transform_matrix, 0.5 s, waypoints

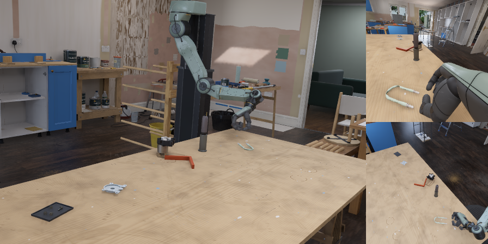R 144 569 68, 32 39 -86, 77 -64 0, 4, tips 22 40 129, 24 73 130, 8 52 89, -14 49 80. Base. Camera 2166 1680 615, -77 -59 -22, -62 78 7
matrix: 0.550 0.771 0.321 0.144 0.663 -0.637 0.394 0.569 0.508 -0.004 -0.861 0.068; gripper: 0.004; thumb: 0.022 0.040 0.129; index: 0.024 0.073 0.130; middle: 0.008 0.052 0.089; ring: -0.014 0.049 0.080
base: 0.000 0.000 0.000

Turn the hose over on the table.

matrix: 0.553 0.767 0.324 0.143 0.662 -0.641 0.388 0.570 0.505 0.000 -0.863 0.032; middle: 0.007 0.052 0.089
